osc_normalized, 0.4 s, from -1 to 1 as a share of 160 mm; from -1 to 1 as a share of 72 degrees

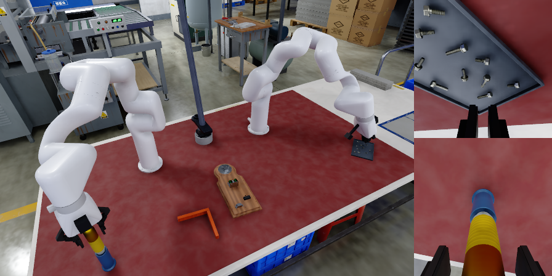R 505 -590 192, 0 0 -100, -26 97 0, 60. L 454 715 57, 7 40 -91, -99 16 0, 9. Camera 1057 -404 858, -74 30 -60, 41 91 -6

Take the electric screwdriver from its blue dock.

[0.001, 0.001, -0.002, 0.000, 0.000, 0.000, 0.54, 0.000, 0.000, 0.000, 0.000, 0.000, 0.000, 0.78]
